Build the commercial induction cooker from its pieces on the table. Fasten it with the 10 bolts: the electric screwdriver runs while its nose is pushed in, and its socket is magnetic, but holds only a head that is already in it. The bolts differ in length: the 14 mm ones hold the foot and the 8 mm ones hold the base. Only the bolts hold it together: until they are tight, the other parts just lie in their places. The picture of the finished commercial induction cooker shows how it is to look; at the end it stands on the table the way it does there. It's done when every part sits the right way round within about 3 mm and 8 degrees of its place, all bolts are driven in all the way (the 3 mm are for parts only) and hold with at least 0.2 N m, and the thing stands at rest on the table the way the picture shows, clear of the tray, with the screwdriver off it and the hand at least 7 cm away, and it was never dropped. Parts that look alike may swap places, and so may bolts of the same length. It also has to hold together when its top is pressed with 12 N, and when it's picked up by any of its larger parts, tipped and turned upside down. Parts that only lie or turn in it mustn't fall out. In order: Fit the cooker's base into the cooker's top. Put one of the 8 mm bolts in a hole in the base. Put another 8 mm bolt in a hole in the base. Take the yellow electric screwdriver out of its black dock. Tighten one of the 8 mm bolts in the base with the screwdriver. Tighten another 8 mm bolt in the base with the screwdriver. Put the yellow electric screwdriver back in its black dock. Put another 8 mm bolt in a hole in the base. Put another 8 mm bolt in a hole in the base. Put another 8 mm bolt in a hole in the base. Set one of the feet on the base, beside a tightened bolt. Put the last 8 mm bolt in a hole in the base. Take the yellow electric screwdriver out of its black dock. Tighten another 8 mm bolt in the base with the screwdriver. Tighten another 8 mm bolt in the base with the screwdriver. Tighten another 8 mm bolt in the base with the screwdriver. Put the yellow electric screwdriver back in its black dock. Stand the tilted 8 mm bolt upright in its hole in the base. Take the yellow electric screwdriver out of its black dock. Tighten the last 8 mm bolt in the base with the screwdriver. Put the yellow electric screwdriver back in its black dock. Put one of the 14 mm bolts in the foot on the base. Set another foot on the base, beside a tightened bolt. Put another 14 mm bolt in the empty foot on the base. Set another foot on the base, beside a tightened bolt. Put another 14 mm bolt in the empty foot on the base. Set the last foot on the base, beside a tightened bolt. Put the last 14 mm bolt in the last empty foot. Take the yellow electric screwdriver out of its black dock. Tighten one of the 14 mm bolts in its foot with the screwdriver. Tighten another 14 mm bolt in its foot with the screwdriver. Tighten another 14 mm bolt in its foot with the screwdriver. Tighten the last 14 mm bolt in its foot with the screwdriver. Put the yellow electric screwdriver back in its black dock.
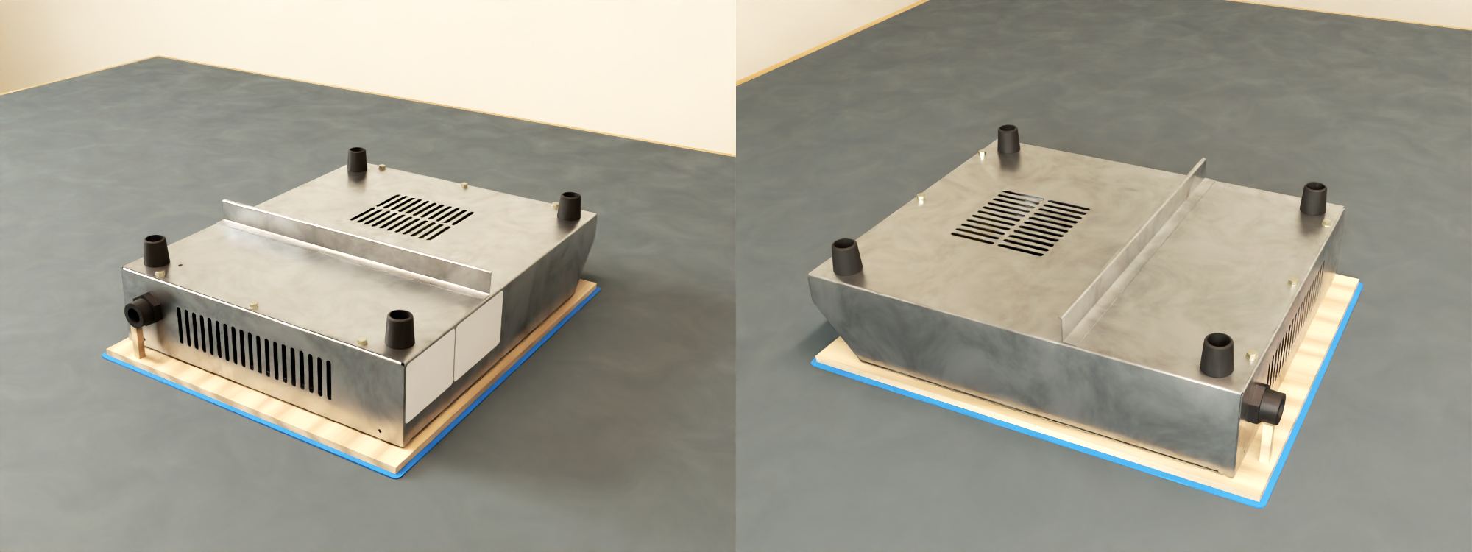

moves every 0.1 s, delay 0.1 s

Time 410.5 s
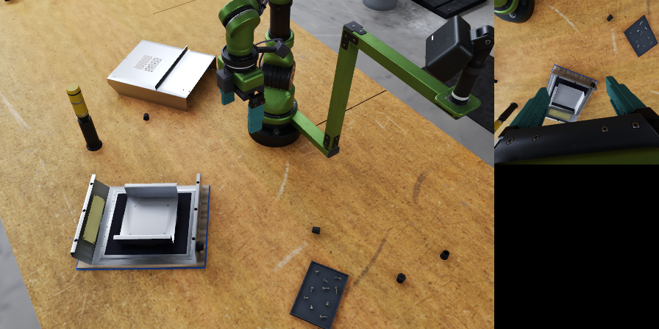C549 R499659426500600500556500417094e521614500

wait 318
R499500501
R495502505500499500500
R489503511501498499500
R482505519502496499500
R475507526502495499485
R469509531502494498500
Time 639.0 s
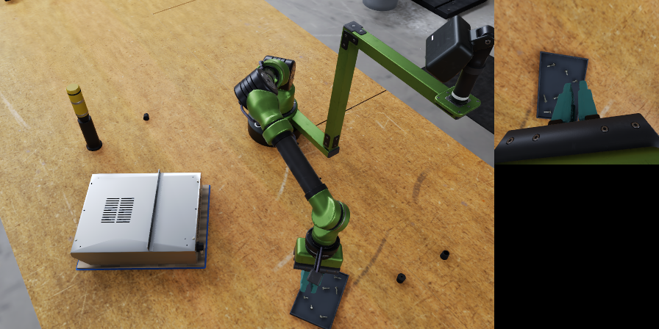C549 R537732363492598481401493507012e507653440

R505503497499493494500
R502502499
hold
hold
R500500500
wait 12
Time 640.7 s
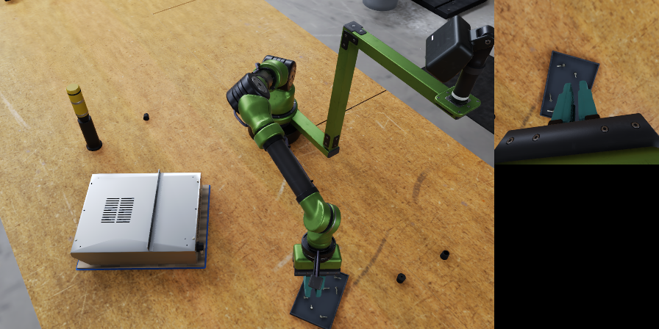C549 R539734362500598479400500498012e503656439

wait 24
R500501499
R500505496
R500511493500501500500
R501516489500502500500
R501518488
R501517492500501500500
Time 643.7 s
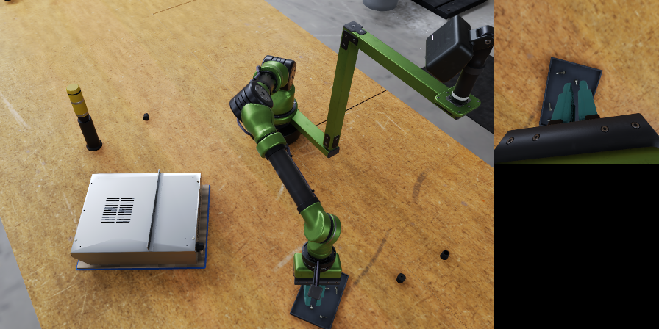C549 R539739358500598480400500500012e505660437

R500513496
R500508497
R499505496
R499503495
R499501495
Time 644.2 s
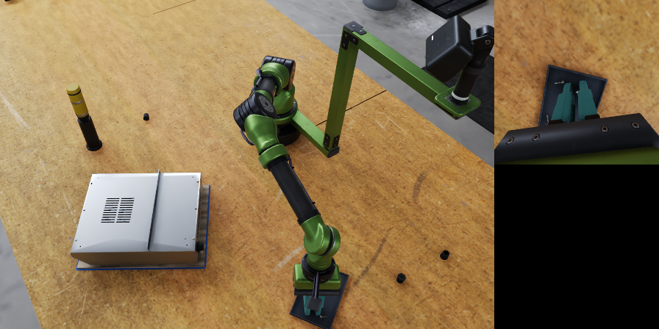C549 R539744355500598480400500501012e507665434

R500500497
R500500498
R500500499
R500500499
R500500499
hold
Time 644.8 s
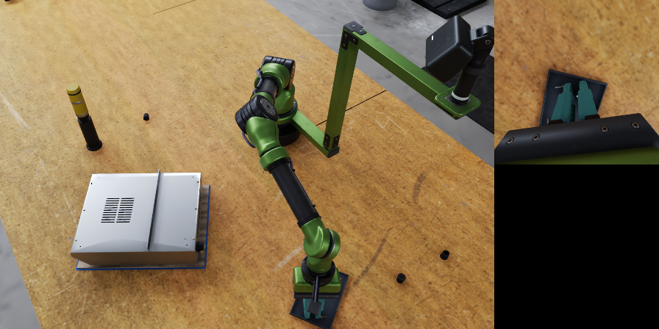C549 R539744354500598480400500501012e508666433

hold
hold
hold
hold
hold
hold
hold
R500500500500500500488
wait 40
R500498500
R500496500
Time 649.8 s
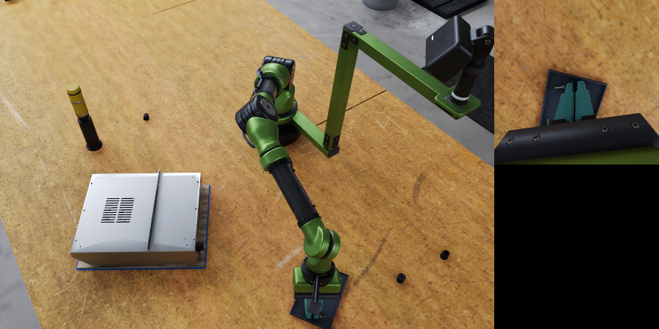C549 R539744354500598480400500501006e508666433

R500493500
R500491500
R498489501499501501500
R494488503499503502500
R488487506498506505500
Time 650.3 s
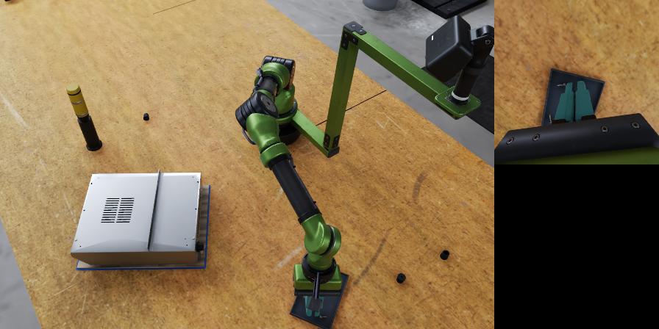C549 R539740354499598479400499501006e508664434

R482486510496509508500
R474484515494513511500e495473515
R466482520492516513500
R462481525490518515500
R458481529489520517500
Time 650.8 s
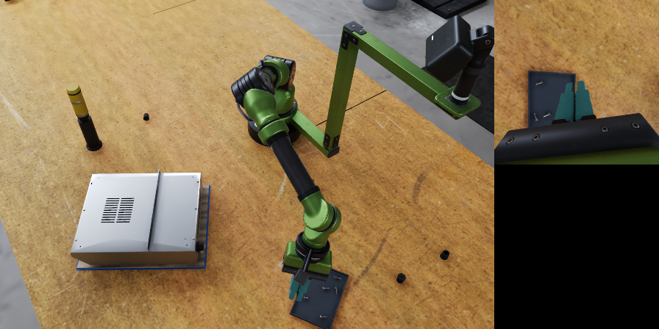C549 R525731362475592470405482525006e506647444

R457481532487521517500
R458481535485520517500e510472523
R458483536484520517500
R459487537483519517500
R460490539482518517500
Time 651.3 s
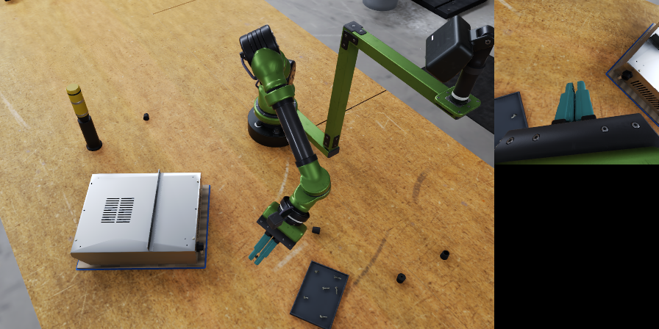C549 R504722378441572464426470560006e510634455

R461492539482517516500
R462495539481517516500
R463497540480516517500e504507491
R465499539480514517500
R468499537481512516500
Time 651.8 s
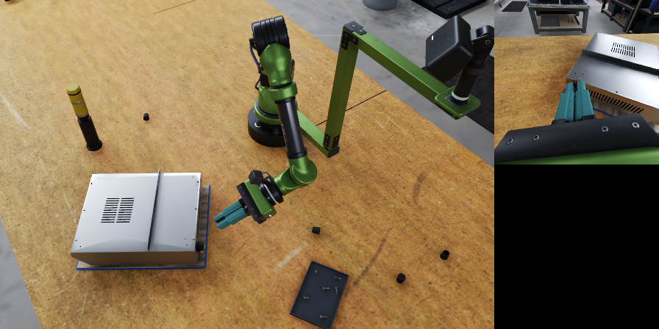C549 R483718399413537467458479588006e515632457

R474502531484510514500
R480506524487508511500
R487509516491505507500
R492510509495502504500
R497509503498501502500
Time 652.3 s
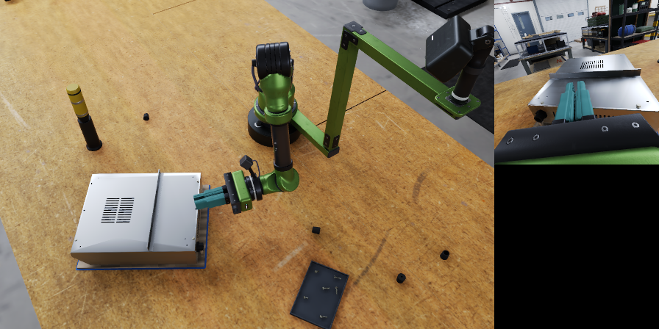C549 R470720414403508476476498597006e516641447

R500507501
R500504500
hold
hold
hold
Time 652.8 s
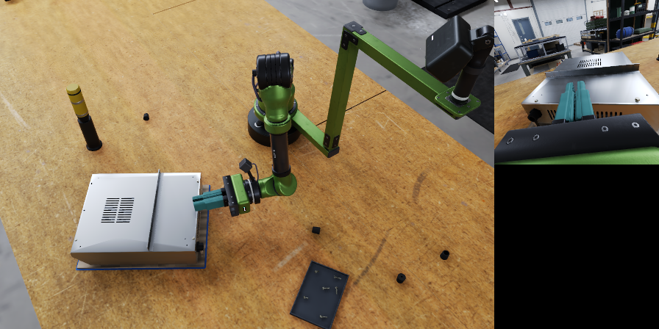C549 R469723415403506477477500597006e517644444

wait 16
R500501501
hold
R500502500
R500502500
R500502500
R500502501
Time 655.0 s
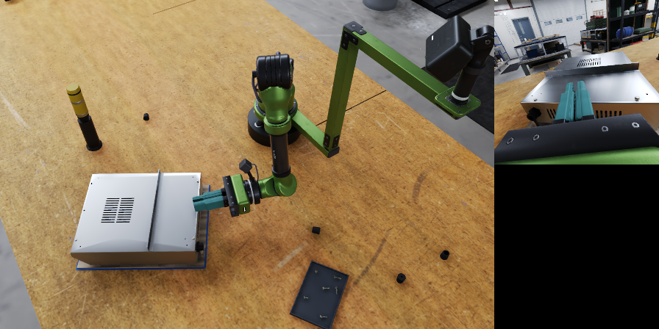C549 R469724415403506477477500597006e517645444

R500502501
hold
hold
R500500500
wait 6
R500501500
R500502500
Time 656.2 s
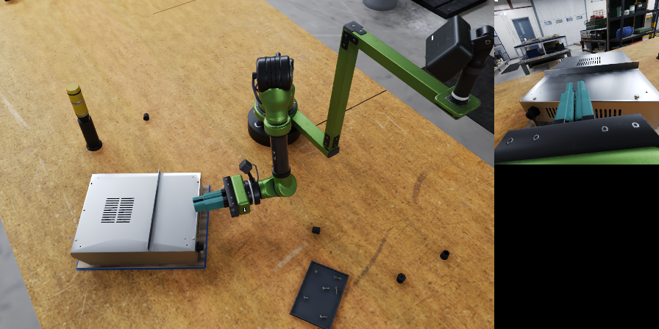C549 R469724415403506477477500597006e517645443

R500503499
hold
hold
hold
hold
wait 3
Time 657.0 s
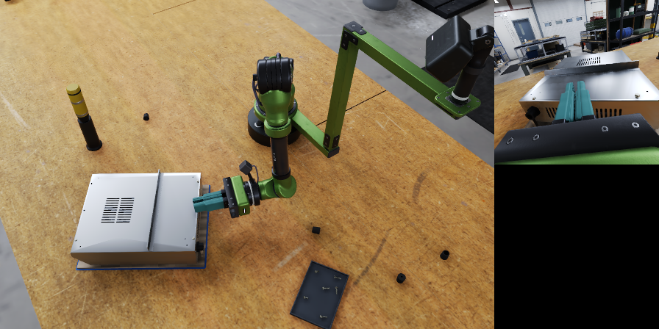C549 R469725415403505477477500597006e517646443

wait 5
R501501499
hold
R500499500
hold
R500501500
R500502501
R501502500
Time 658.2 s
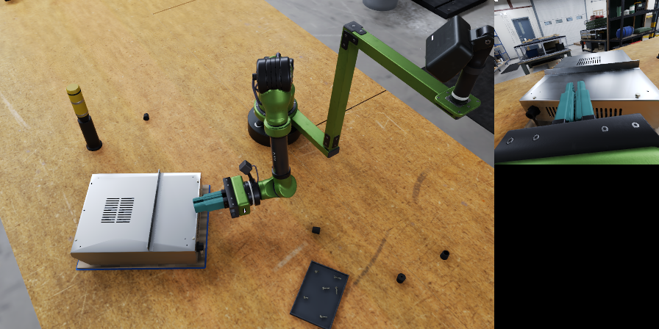C549 R469725415403506477477500597006e517646443

hold
hold
hold
hold
hold
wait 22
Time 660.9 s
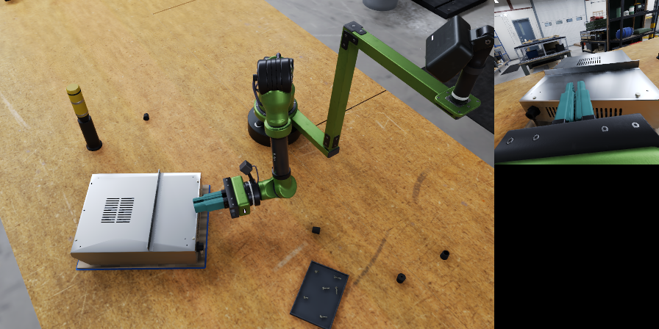C549 R469725415403505477477500597006e517646443

hold
hold
hold
hold
hold
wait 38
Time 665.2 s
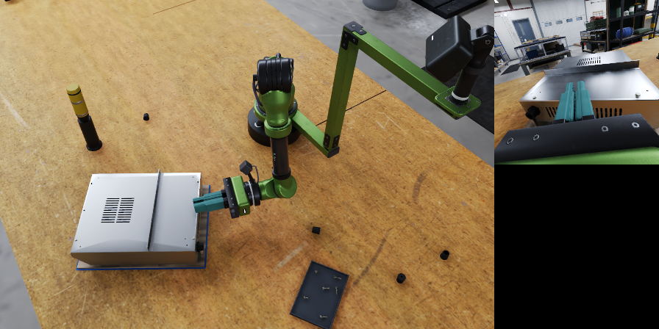C549 R469725415403505477477500597006e517646443

hold
hold
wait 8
R501502500501500499515
R501502500501500499505
hold
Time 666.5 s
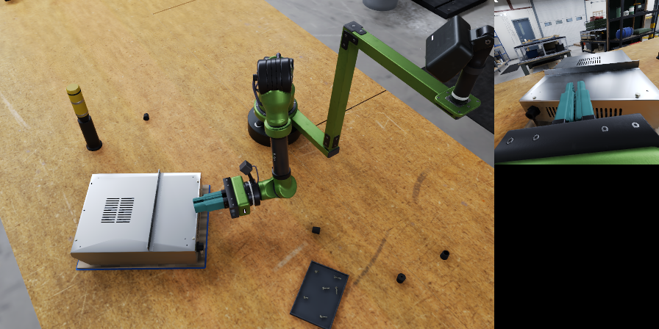C549 R469725415403506477477499597006e517646443

hold
hold
hold
hold
R500499500
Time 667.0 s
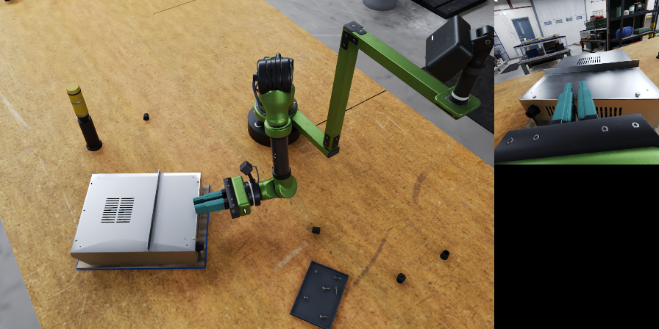C549 R469725415403506477477499597011e517646443

R500497500
R499493501
R499491501e496492507
R502490499500500499500
R505489497501499497500
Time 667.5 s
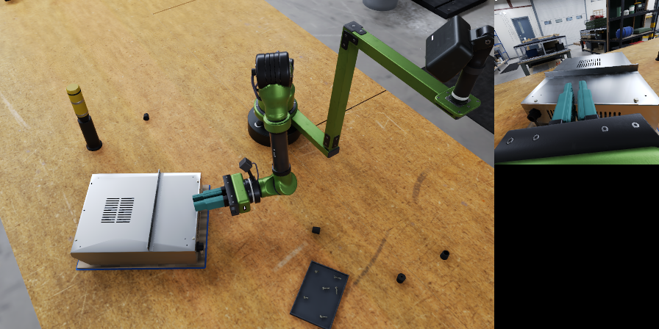C549 R469722415403507477477499597011e516644445

R509490494502498493500
R514491491503498490500
R522492487504498486500
R530492483506497481500
R538493480507497477500
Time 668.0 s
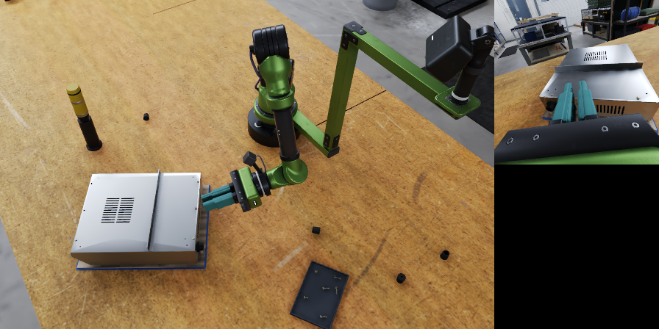C549 R477717410407526475473498596011e515634454

R545495479508497475504
R549498479508496475500
R550502480508497475500e493497506
R549506480508498476497
R549509481508498477500
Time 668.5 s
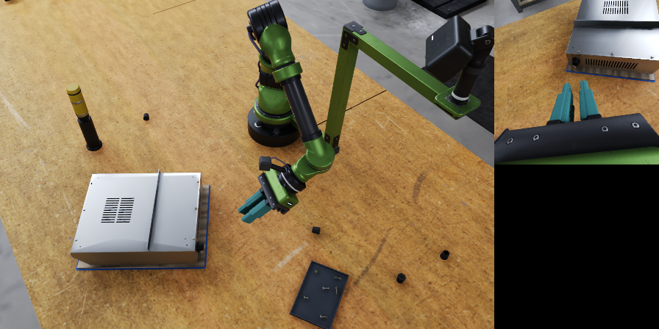C549 R503716399430568477467497594015e513627464

R549513481507499479500
R549516481506500480500
R548518482506500482500
R546519482505500483500
R543520483504500485500
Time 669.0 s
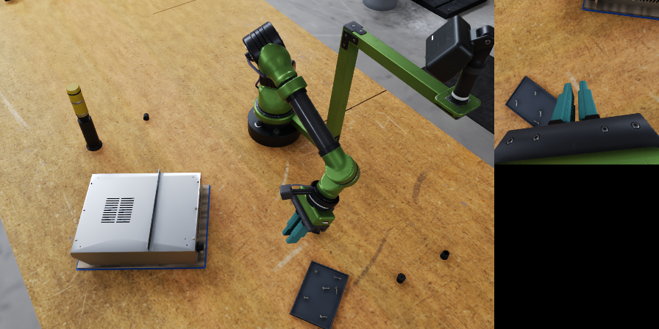C549 R532725388463592488465498594012e512637451

R539520484504500487500e501526476
R532518487503501490500
R524515489502501493500
R516510492501500495500
R509506495500500497500
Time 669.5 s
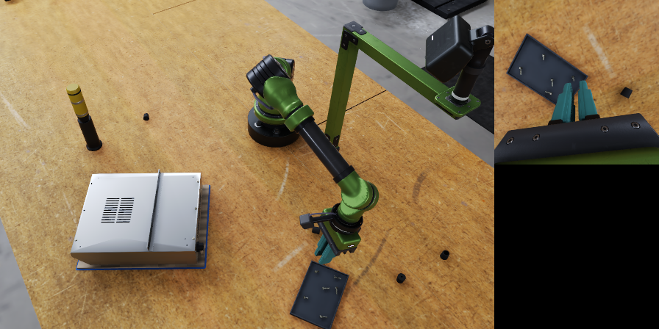C549 R548733382479598493465499594012e514648442

hold
hold
R500500500
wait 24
R498501499
R494505498
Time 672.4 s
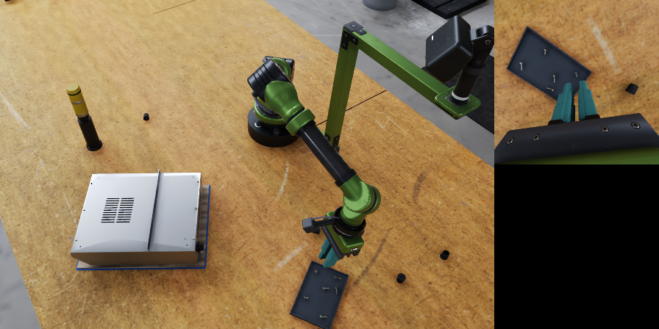C549 R549734381480598493465500594012e514648441

R489509497
R485514495
R484517494
R488516495
R494513497
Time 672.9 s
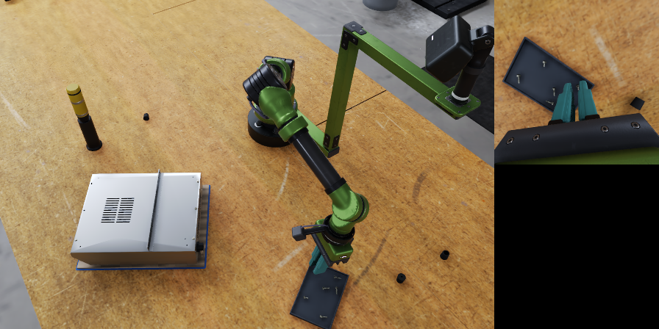C549 R543739379480598493465500594012e512651440

R498510499
R500506500
R501503500
R500501500
hold
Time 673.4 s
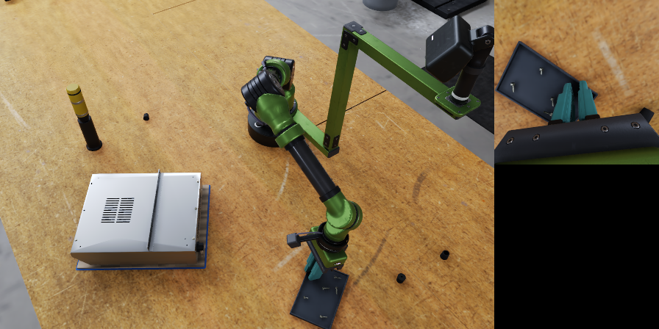C549 R541744378480598493465500594012e511654439

hold
hold
R499500501
hold
hold
R500501500
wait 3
